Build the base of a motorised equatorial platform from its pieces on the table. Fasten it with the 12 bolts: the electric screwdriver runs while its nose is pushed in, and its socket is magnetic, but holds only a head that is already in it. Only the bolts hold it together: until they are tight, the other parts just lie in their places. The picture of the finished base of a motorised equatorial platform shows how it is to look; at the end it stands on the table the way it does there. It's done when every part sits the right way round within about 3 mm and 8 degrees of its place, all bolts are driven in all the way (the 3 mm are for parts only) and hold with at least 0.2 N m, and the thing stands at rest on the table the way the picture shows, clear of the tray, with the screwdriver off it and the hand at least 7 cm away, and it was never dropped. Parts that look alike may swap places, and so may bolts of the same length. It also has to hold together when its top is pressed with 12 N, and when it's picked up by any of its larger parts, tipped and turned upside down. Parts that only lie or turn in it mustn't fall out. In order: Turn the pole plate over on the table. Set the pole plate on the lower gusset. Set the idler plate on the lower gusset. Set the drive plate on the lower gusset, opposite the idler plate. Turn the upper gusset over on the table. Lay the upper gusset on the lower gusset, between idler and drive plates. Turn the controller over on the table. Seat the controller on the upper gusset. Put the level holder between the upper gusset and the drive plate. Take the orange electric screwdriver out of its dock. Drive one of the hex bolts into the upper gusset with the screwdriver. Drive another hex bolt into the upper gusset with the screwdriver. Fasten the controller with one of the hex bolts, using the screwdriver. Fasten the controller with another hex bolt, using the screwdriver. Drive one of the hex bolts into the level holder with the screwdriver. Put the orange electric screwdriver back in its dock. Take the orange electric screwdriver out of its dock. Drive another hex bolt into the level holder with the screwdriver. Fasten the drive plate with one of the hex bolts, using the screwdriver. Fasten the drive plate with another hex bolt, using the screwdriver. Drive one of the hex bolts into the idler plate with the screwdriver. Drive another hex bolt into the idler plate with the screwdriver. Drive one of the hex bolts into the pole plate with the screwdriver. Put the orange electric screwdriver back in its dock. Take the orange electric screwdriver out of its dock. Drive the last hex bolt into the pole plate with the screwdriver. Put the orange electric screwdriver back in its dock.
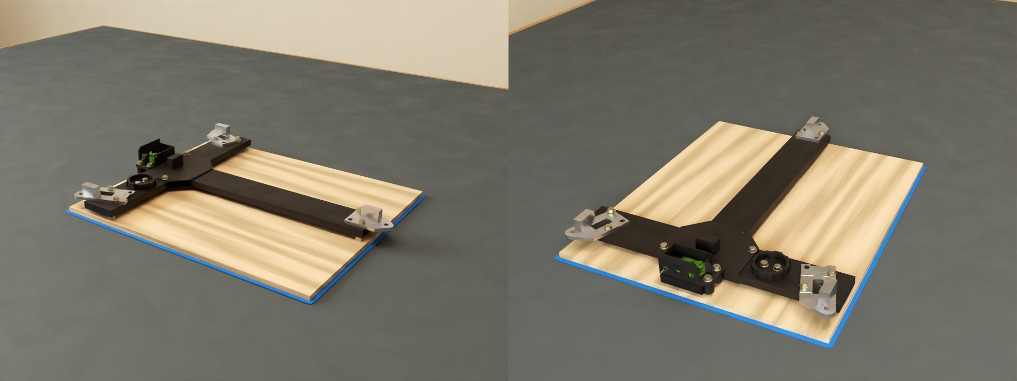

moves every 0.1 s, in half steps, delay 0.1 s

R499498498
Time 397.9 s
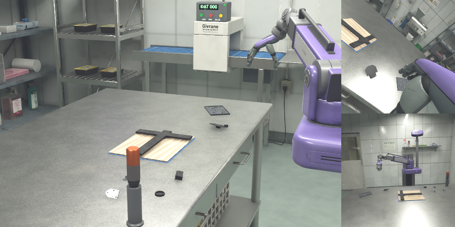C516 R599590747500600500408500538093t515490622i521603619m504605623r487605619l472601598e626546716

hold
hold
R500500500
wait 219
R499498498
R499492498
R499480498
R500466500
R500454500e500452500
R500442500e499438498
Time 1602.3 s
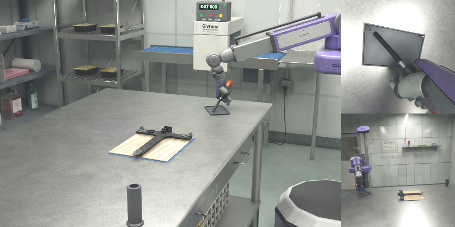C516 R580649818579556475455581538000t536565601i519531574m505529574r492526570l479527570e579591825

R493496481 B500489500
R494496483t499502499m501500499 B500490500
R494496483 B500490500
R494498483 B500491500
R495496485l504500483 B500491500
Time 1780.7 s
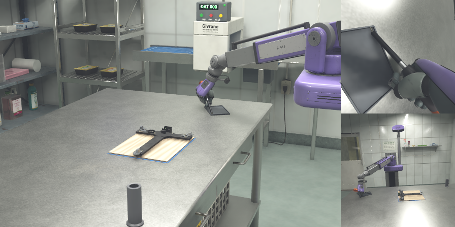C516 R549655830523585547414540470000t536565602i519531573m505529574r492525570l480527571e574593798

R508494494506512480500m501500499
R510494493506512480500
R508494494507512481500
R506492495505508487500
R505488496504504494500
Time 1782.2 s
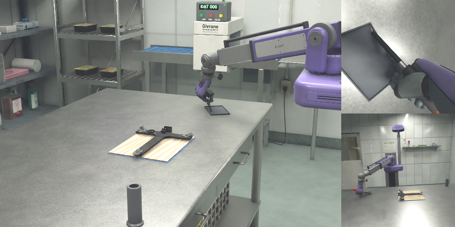C516 R552652831546575547421559483000t536565602i519531573m505529574r492525570l479527571e565590797

hold
Rm501500498
hold
hold
Rm500499499
hold
Rt498503498
hold
hold
hold
Rt498503498
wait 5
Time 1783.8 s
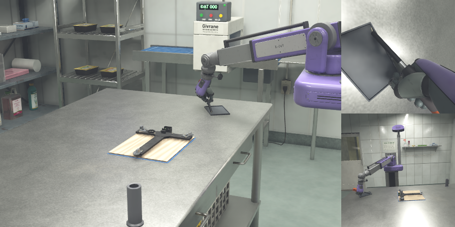C516 R552652831546575547421559483000t536566601i519531573m506529574r492525570l480527571e565590797

hold
hold
hold
hold
Rm499500499
hold
hold
hold
hold
Rt499502499m501501499
hold
hold
hold
Rm500500499
hold
hold
hold
Rm500499499
hold
Ri500499496
Rt498503499
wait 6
Rl502500476
hold
Rm500500499
Ri501499496
hold
hold
Rl503501476
hold
hold
hold
hold
hold
Rt498503498
hold
Rm500501499
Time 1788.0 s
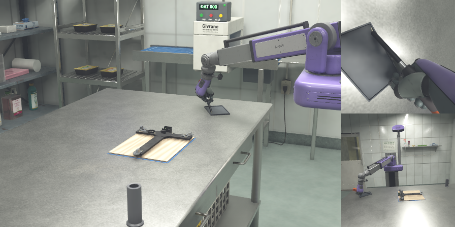C516 R552652831546575547421559483000t536565601i519531574m506529574r492525570l480527571e565590797

hold
Rt499503498i501498496
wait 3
Ri501499496m500500498
hold
Rm499499498
hold
R502494499t498503499
R504488503m500500499r499503482
R505480506
R507474510
R507472510m501500499
R505480506i500499496
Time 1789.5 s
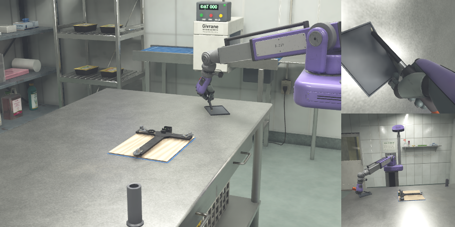C516 R553649833546575547421559483000t536565602i519531574m505529574r491525570l480527571e565588798

hold
hold
hold
hold
Rr500503482
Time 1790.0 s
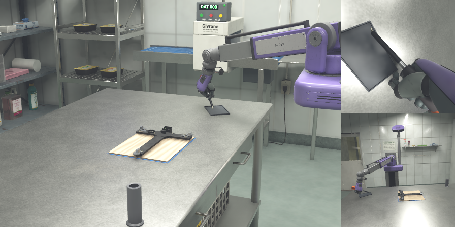C516 R554647834546575547421559483000t536565602i519531573m506529574r491525570l480527571e566586799

hold
hold
hold
hold
hold
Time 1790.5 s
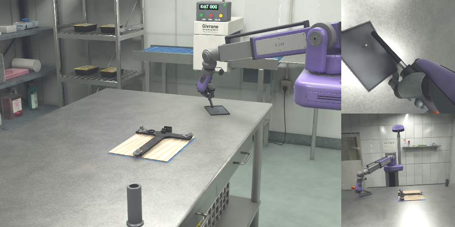C516 R554647834546575547421559483000t536565602i519531573m506529574r492525570l480527571e566586799

hold
hold
Ri501499496
hold
Rm499500500
hold
Rl502500476
hold
hold
hold
Rm501499499
hold
Rl503501475
Rt498503498m500500499
hold
hold
hold
hold
hold
Rm500501499
hold
hold
hold
hold
hold
Ri501499497
hold
hold
Rm500500498
hold
hold
Rm500499499
hold
hold
hold
hold
Rt499502499
hold
Rm500500499
hold
Ri500499496
hold
hold
Rt498503499
hold
hold
Rm500501499
hold
hold
hold
Rm500500499
hold
hold
hold
hold
Ri501499496m500499499r500503483
hold
hold
hold
hold
hold
Rt498503498
hold
hold
Rm500500499
hold
hold
hold
hold
hold
hold
Rl502500476
hold
Rm500501499
Ri501499497
hold
Rl503501475
hold
Rr500503482
Rm500500499
hold
Rt499502499m500499499
hold
hold
hold
hold
hold
Rr499503482
hold
hold
Ri500499496
hold
hold
hold
hold
hold
Rm500500498
hold
Rt498503499
Rr500503482
hold
hold
hold
Rm500501499
hold
Ri501499497
Rm500500499
hold
hold
hold
Rt498503498
Rl502500476
Rm500499499
hold
Ri501498496
hold
Rl503501476
hold
hold
hold
Rm500500499
Ri501499496
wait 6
Rm500501499
hold
hold
hold
Rm500500499
hold
hold
hold
hold
Rm500499499
hold
hold
hold
Ri500500496
hold
hold
hold
R500492500i501499497
R501482502
R497476504500494500500t499502499m500500499
R487482502501484497500
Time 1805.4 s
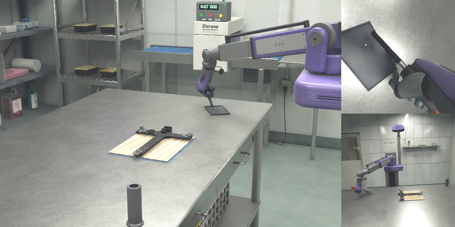C516 R554645834546575547421559483000t536565602i519532573m505529574r492525570l480527571e566585799

R475490499503476496500
R467494496506470493500
R464496495506466493500
R464496490505462491500
R464498486505462491500
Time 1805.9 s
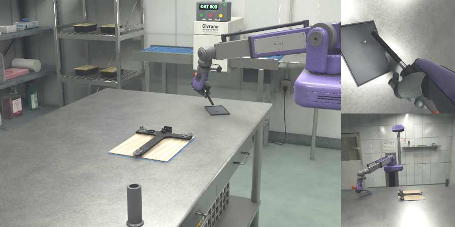C516 R546643834538571559430564468000t536565602i519532573m505529574r492525570l480527571e560584798

R464498484506462493500m500501499
R465500481506464493500
R468502480506464493500i501498497
R469504477503464492500
R469504473503464492500
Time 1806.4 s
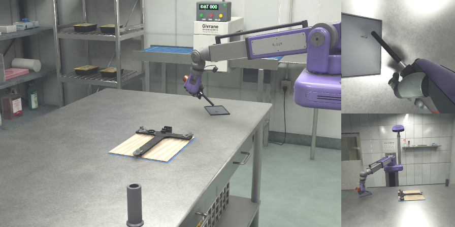C516 R536644831520565573451571450000t536565602i519532574m505529574r492525570l480527571e553585792

R472504469506462493500
R476504467506462493500
R478506468505464491500m500499498
R479508466503464492500
R483508464503464492500i500499496r500503483
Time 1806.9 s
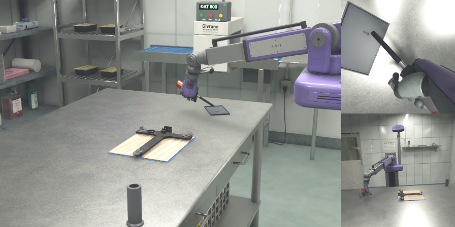C516 R527646823499561579477577441000t536565602i519531574m505529574r492525570l480527571e549588783

R487508464505464491500
R489508463505464491500m500500499
R493508468504468494500t498503498
R498510477500478496500
R501518488499488498500
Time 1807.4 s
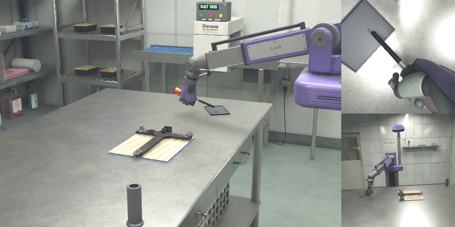C516 R523649814477558578503581441000t536565602i519531573m505529574r492525570l480527571e548591774

R502522499
R503514501
hold
hold
hold
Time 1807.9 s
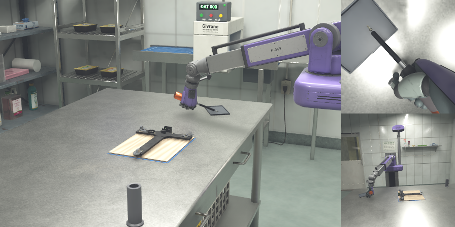C516 R523653813473558577507581441000t536565601i519531573m505529574r492525570l480527571e549594774

R502496499499500498500i501499496
hold
hold
hold
Rt498502499
Ri501500497m501500500
hold
hold
hold
Rm499500499r499503482
hold
hold
Rt499503499
Ri501499496
hold
Rl502500476
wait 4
Ri500498497l503501476
hold
Rt498502499r500503482
hold
hold
hold
Ri501499496m501501499
hold
hold
Rm500500499
Rt498503498
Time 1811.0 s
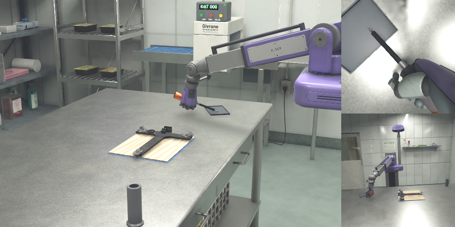C516 R523653813474558577507581441000t536565601i519531573m506529574r492525570l480527570e549594774

hold
hold
Rm500499499
hold
hold
hold
Rm499500499
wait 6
Ri501500497m501500499
hold
Rr500503483
hold
hold
Rt498502499
hold
hold
Ri501499497
hold
hold
Rm499500499
hold
hold
Rt499502499
Ri500498496
hold
hold
Rm501501499r499503483
hold
hold
hold
Ri501499497
Rm500500499
hold
Rm500499499
R503496501
R506498504500502500500
R509502505501506502500t498502499
R511502504
R512500501
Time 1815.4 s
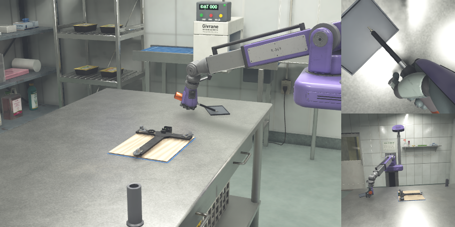C516 R524654813476557578505581442000t536565601i519531574m506529574r492525570l480527570e549595774

R514498502
R517496503m499500499
R521496501r500503482
R522496500
R525496501
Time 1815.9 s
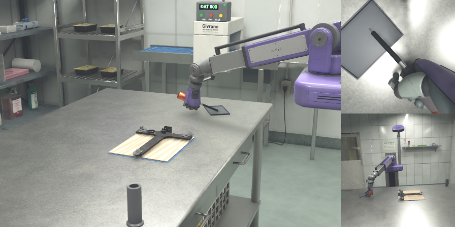C516 R528654814475557578505581442000t536565602i519531574m505529574r492525570l480527570e552595774

R525496501l502500476
R525496501
R525496501m501500499
R521496501
R516498501
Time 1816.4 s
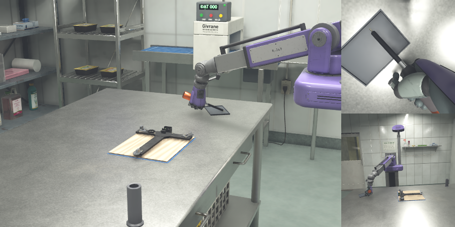C516 R534654815475557578505581442000t536565602i519531574m505529574r492525570l479527570e558594774

R509500500t498503499i500500497l503501476
R502500499
R499500498
R499502498
R502500499
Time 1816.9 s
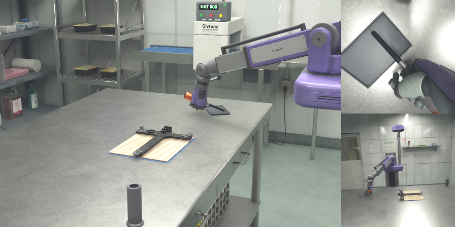C516 R535654815476557578505581442000t536566602i519532573m506529574r492525570l480527570e560595774

R504498500i501499497
R506498499
R506498499
R507496501507504501500
R508494503515506504500
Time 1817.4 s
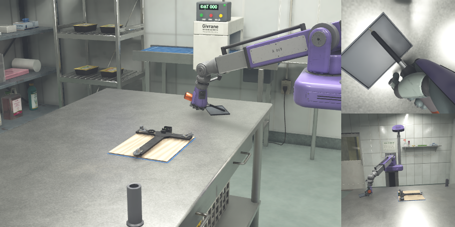C516 R536654815476557579505582442000t536566602i519532574m506529574r492525570l479527570e560595774

R508492503520508504500m499500500
R509490505521510503500t499502499
R509490505521510503500
R509490505522508505500
R508490503522508505500i501498497
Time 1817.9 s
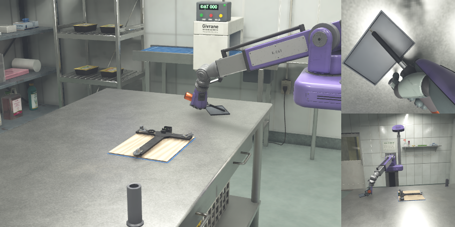C516 R537652817483541590500591458000t536565602i519532574m505529574r492525570l479527570e560597768

R510490502521508503500
R510490502521508503500m501501499r500503483
R510490502522506505500
R510490502520506504500i501499496
R510490502519506502500m500500499
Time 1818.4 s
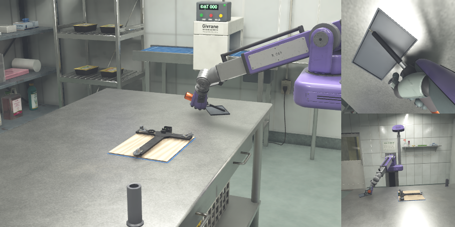C516 R538649818490522597494597477000t536565602i519531574m506529574r492525570l479527570e559601761

R507490501512504503500
R507492501
R504492500
R502492499
R500492500m500499499
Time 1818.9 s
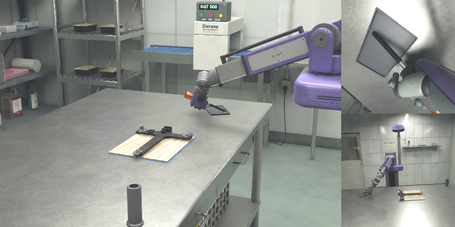C516 R539647818494515599492598484000t536565602i519531573m506529574r492525570l479527570e559603759

R496494500
R493496499t498503498
R491496500
R496496500l502500476
hold
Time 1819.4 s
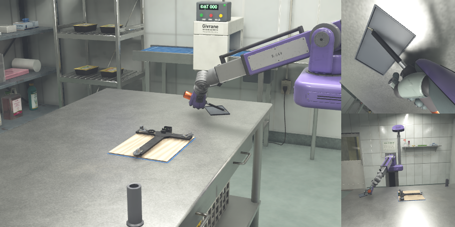C516 R537647818493515599493599485000t536565602i519531573m506529574r492525570l479527570e558602759

hold
hold
Rt498502499l503501476
hold
hold
hold
Rm500500499
hold
hold
hold
Rr499503483
hold
hold
hold
Ri500500497
hold
Rr500503483
Ri501499497
hold
Rm500501499
hold
hold
Rm500500499
hold
hold
hold
hold
hold
Rm500499499
hold
hold
hold
hold
hold
hold
hold
Ri501498497
hold
hold
hold
Rt499502499
hold
hold
Ri501499496m500500499
hold
hold
hold
hold
Rm500501500
Ri501500497
Rt498503499
Rm500500499
hold
hold
hold
hold
hold
Ri500499497
Rm500499499
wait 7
Ri501498496
Rt498502499m500500499
hold
hold
hold
hold
R501498497t498502498
R498502492495492498500i501499497
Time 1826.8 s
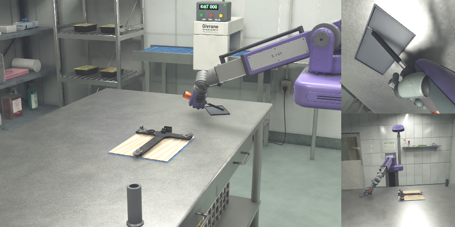C516 R537647818493515599493599485000t536565602i519531573m506529574r492525570l480527570e557602759

R495506485490484494500
R494510478489476490500m500501499
R494512474486472489500t499502499
R497510475486474489500
R497508479488480493500
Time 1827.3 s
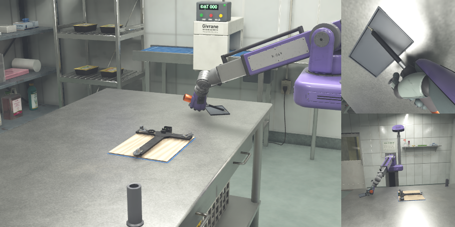C516 R535650814478523595502597477000t536565601i519531573m505529574r492525570l480527570e560602757

R501506488491488495500
R505504497m500500499
R506502499
R504502498
Rt498502500
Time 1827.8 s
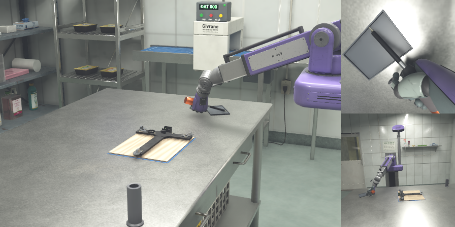C516 R535652811470529591509596472000t536565601i519531573m505529574r492525570l480527570e562601757

R504498500m500499499
hold
R506498499
R504496500505502502500
R505492502513506505500
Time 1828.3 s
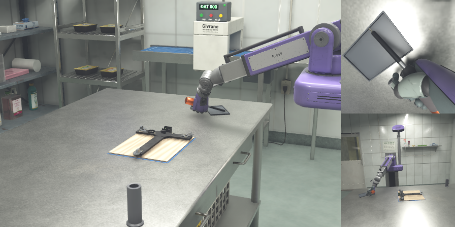C516 R535652811470529591509596472000t536565602i519531574m505529574r492525570l479527570e562602757

R508492503519508507500t499503498
R508492503521508508500i500500497
R508492503520508506500
R507490501520506508500
R507490501520506508500
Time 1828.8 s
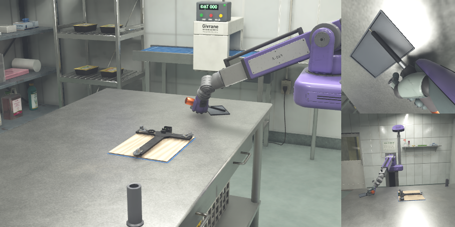C516 R536650812476512596503599488000t536565602i519532573m505529574r492525570l479527570e562606752

R507490501521508508500
R508490503521508508500i501499497
R509490500521506508500t498503499
R509490500520506508500m500500499
R507490501520506508500
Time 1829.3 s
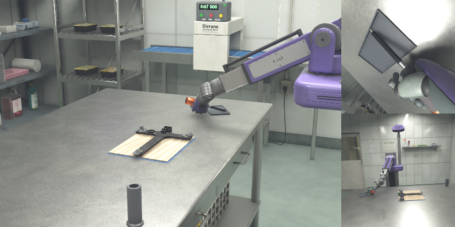C516 R538647812483492598497600507000t536565602i519532573m505529574r492525570l479527570e562611748

R507490501513504505500
R504492500
R503492501m500501499
hold
R497494499
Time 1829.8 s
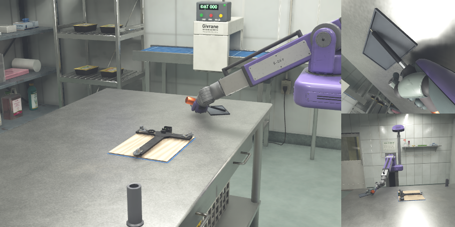C516 R538645812487482598494598517000t536566602i519532573m505529574r492525570l479527570e561614746

R495496498
R494496496
R494496496
hold
hold
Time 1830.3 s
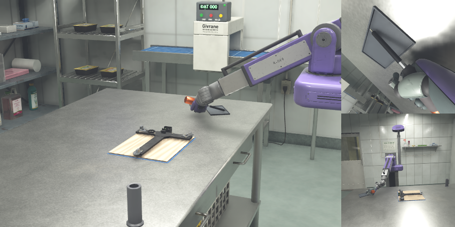C516 R537644812486482597494598517000t536566602i519532573m505529574r492525570l479527570e560614746

Rm501500500
hold
hold
Rm500499499
hold
hold
hold
Rt498502498m499500499
hold
hold
hold
hold
Rt498502500
hold
hold
hold
Rm501501500
hold
hold
Rm500500499
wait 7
Rt499502498
hold
hold
Rm499499499
hold
hold
hold
Rt498502500i501498497
hold
